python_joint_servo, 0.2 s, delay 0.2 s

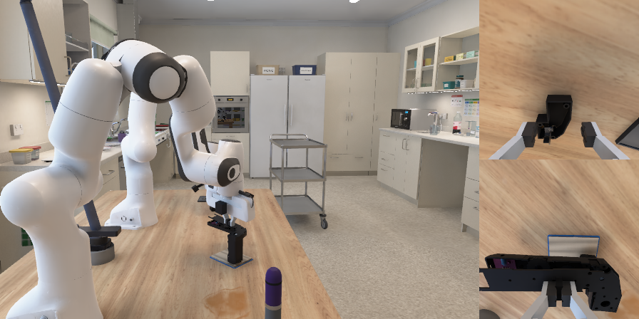R joints -10 26 50 133 -28 30 17, 443 6 123, -2 11 -99, 69 -72 -10, 6. L joints -29 10 3 163 -3 7 -5, 376 511 54, 0 0 -100, -32 95 0, 52. Camera 425 -1118 524, 5 99 -16, 100 -5 0
right.servo_j([-0.177, 0.445, 0.876, 2.322, -0.483, 0.518, 0.302])
right.gripper.move(0.006)
left.servo_j([-0.509, 0.168, 0.046, 2.851, -0.055, 0.122, -0.089])
left.gripper.move(0.052)

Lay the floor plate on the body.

right.servo_j([-0.134, 0.444, 0.840, 2.315, -0.517, 0.528, 0.336])
right.gripper.move(0.003)
left.servo_j([-0.510, 0.168, 0.047, 2.851, -0.053, 0.122, -0.091])
